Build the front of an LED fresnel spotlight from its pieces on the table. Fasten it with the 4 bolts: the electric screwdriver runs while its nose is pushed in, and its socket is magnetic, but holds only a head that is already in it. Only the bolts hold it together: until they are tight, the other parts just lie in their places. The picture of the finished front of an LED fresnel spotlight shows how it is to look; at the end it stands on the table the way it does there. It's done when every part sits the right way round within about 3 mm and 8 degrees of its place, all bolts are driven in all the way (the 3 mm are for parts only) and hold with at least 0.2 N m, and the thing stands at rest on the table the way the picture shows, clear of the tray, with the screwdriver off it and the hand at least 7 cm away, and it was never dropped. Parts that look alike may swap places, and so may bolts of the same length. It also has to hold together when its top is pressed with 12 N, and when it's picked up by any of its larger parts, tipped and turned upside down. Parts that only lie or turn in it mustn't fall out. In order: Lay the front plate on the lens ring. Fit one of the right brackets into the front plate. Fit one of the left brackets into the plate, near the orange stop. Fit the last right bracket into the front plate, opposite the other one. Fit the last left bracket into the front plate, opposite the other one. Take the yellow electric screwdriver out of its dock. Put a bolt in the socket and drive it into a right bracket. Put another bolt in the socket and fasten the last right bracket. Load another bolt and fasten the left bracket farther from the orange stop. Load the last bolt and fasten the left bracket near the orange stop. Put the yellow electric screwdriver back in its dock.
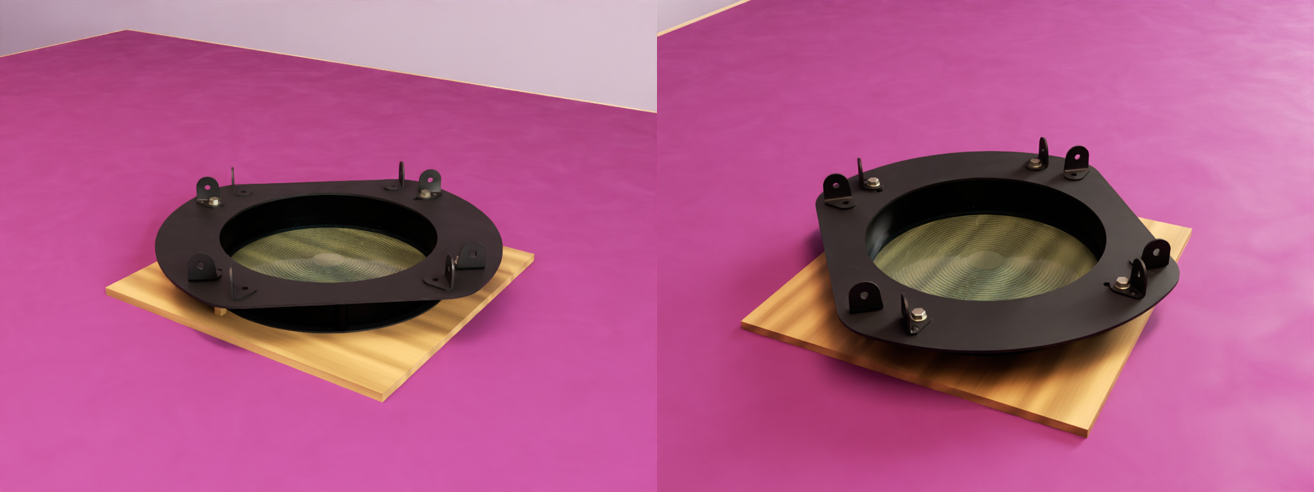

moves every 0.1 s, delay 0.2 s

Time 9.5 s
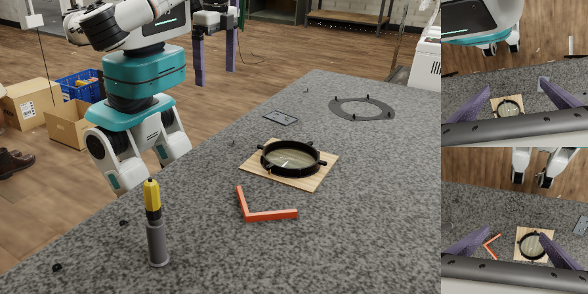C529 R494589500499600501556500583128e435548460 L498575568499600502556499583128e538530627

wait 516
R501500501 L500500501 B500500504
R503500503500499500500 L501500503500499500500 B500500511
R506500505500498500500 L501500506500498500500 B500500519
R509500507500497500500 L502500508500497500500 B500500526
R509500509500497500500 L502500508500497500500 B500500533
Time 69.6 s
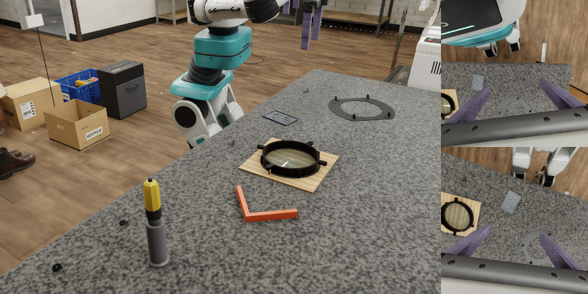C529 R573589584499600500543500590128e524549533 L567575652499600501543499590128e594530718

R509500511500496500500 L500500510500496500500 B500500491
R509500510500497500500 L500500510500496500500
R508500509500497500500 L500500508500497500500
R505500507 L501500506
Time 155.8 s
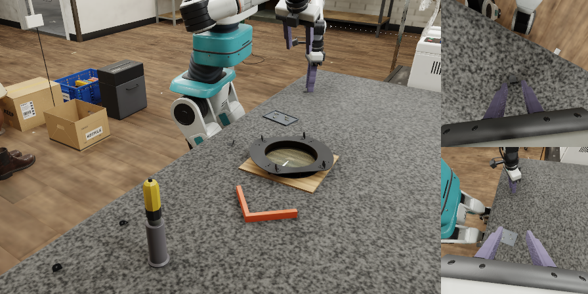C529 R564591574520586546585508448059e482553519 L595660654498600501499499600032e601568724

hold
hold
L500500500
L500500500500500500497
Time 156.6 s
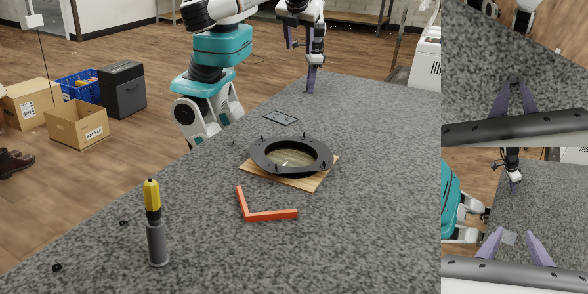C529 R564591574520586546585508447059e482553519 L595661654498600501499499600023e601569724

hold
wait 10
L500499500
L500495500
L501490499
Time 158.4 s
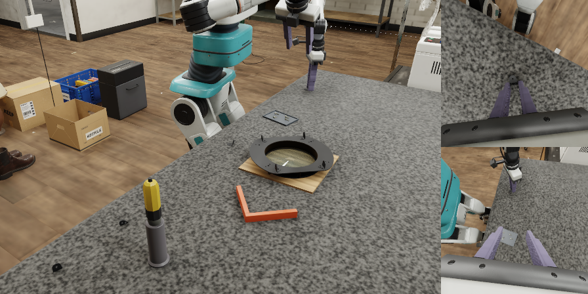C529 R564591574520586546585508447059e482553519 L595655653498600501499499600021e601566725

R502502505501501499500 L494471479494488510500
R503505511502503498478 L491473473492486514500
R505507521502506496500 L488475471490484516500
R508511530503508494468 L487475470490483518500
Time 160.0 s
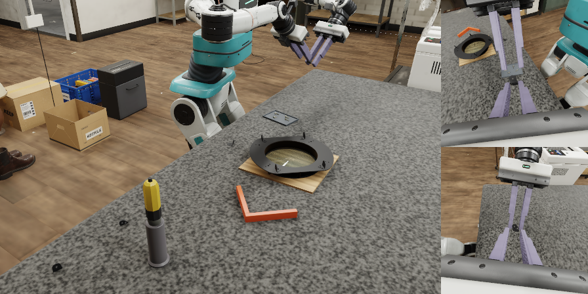C529 R578609610553570547567499426027e495560521 L583618616445570453434498575021e602570720

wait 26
R500500500500500500497
R501500500
R503501501499501501500
R505503503498501501507
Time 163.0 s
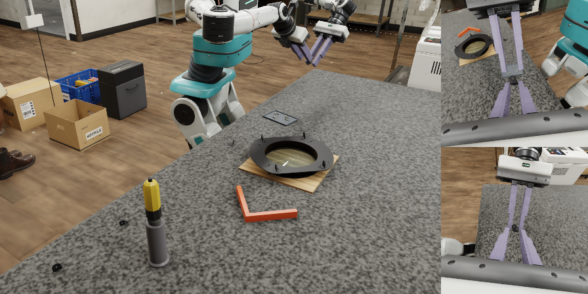C529 R578609610553570547567499426027e496561521 L583618616445570453434498575021e602570720

R506504505498501501500
R506504504
R507504503499500501500
R505504503
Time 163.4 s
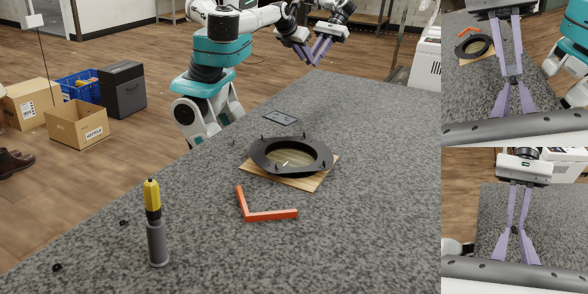C529 R580611612553572545566498425024e501561522 L583618616445570453434498575021e602570720

R503503503
hold
hold
R500500500500500500497
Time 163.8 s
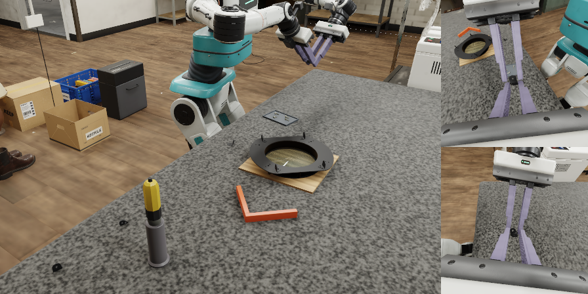C529 R582612613552573544566498425024e503561523 L583618616445570453434498575021e602570720

hold
hold
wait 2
R500500500500500500497
hold
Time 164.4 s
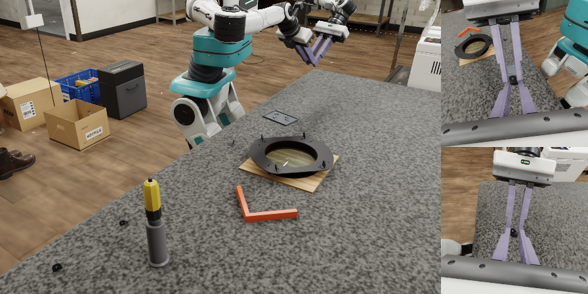C529 R582612613552573544566498425021e503561523 L583618616445570453434498575021e602570720

R500500500500500500497
hold
R500500500500500500497
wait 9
L500500500500500500508
hold
hold
hold
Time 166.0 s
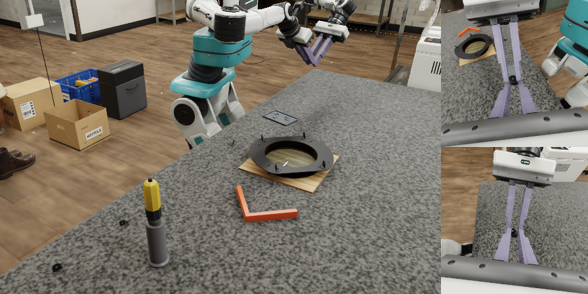C529 R582612613552573544566498425017e503561523 L583618616446570453434498575021e602570720

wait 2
L500500501
L501499502
L503496503
L505492504
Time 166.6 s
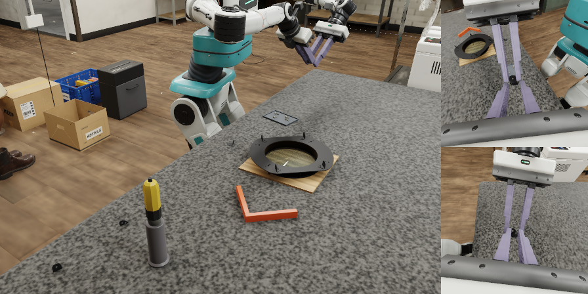C529 R582612613552573544566498425017e503561523 L583618616446570453434498575029e602570721

L506490506
L506490506
L506492505
L505495504
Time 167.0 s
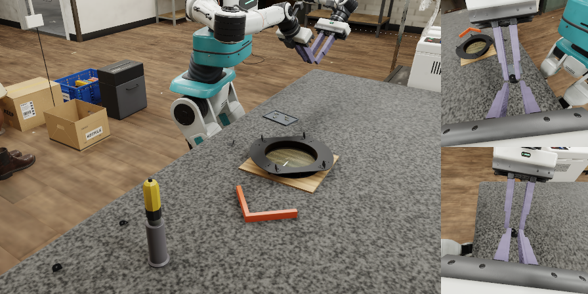C529 R582612613552573544566498425017e503561523 L585614618446570453434498575029e602568722

L504497503
hold
hold
hold
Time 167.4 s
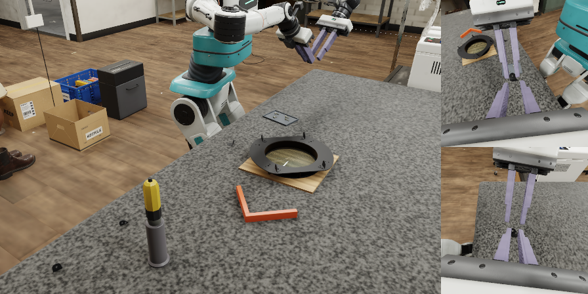C529 R582612613552573544566498425017e503561523 L587612620445570453434498575029e602567723

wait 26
R500500501 B500500502
R501500502 L501500502500499500500 B500500508
R503500506500498500500 L502500506500498500500 B500500516
R504500509500497500500 L503500510500497500500 B500500524
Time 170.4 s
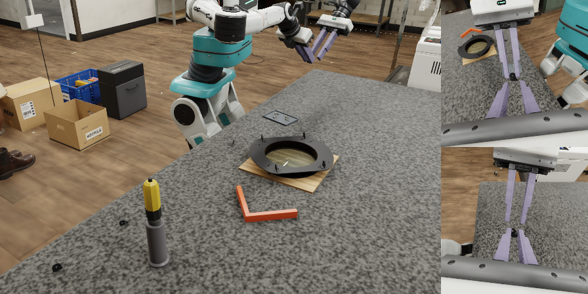C529 R583612614552573545567498425017e505561523 L588612621446570453433498574029e601567725

R504500511500497501500e512496505 L504500511500497500500 B500500531
R504500511500497500500 L504500512500497500500 B500500538
R504500511500497500500 L503500512500497500500 B500500545
R502501511500497500500 L502500511500497500500 B500500551
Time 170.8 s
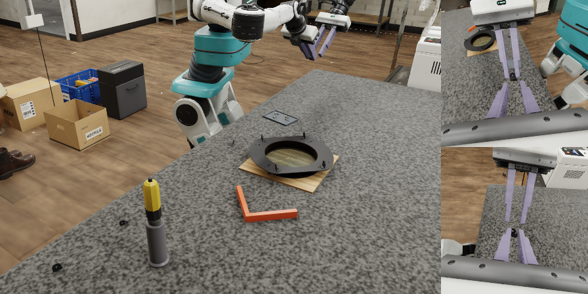C529 R588612627545573551576499435017e522560527 L592612634453570446423498564029e592566740

R502500511500497500500 L502500511500497500500 B500500557
R502500510500497500500 L500500510500497500500 B500500563
R501499509500497500500 L500500509 B500500567
R500499508500498500500 L500500509500498500500 B500500571
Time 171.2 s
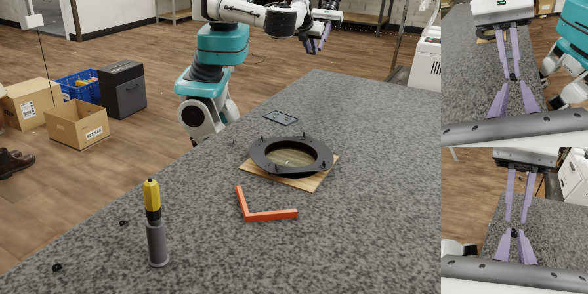C529 R592612649533573560588499453017e547561538 L594612657466570437411498546029e573566761

R500500507500498500500 L499500507500498500500 B500500575
R500500507500498499500 L499500507500498500500 B500500579
R499500506 L499500506 B500500581
R499500504500499500500 L498499504500499500500 B500500582
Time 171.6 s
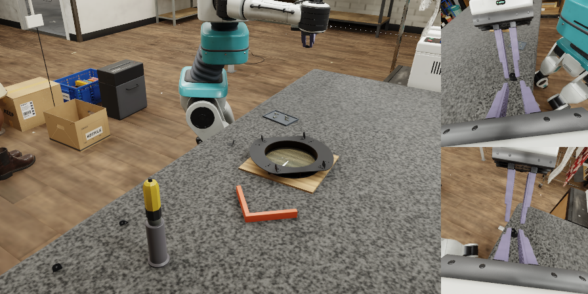C529 R591612675516573566597499478017e574561556 L591612683484570430402498521029e544566779

R499500502 L498499503 B500500583
R499500502 L499500502500499500500 B500500583
L500500501 B500500582
R500500500 B500500581
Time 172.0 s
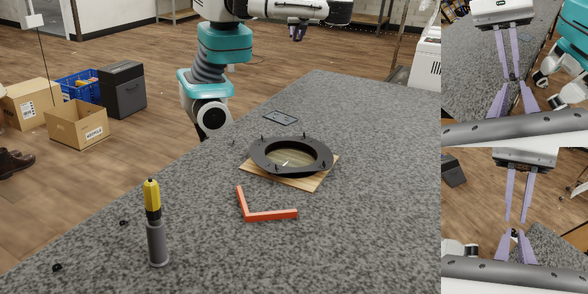C529 R582612701498573568600499504017e597561582 L580612709503570429400499495029e510566790

R501500499 L501500499 B500500580
R501499498 L501500498500501500500 B500500577
R502499497 L502500497 B500500574
R503500496500501500500 L503500496500502500500 B500500570
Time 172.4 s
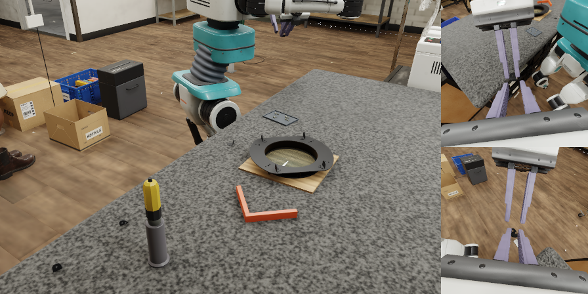C529 R569612721482573566596499528017e612561610 L565612729520570431404499471029e478566790

R504500496500502500500 L504500496 B500500565
R505500495500502500500 L505500496500502500500 B500500560
R506500495500502500500 L507500495500502500500 B500500555
R506500495500503500500 L508500495500502500500 B500500549
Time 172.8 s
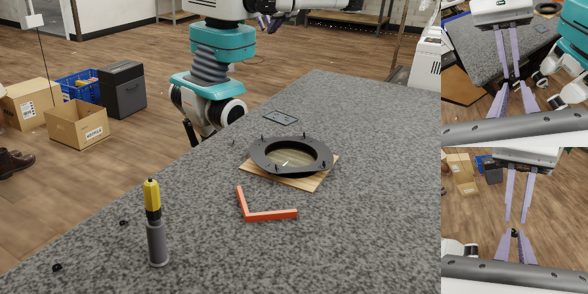C529 R556612734470573561590499545017e619561632 L551612741531570436411499455029e454567785

R507500494500503500500 L508500495500503500500 B500500542
R508500494500503500500 L508500494500503500500 B500500535
R509500494500503500500 L509500494500503500500 B500500528
R509500493500503500500 L510500494500503500500 B500500520
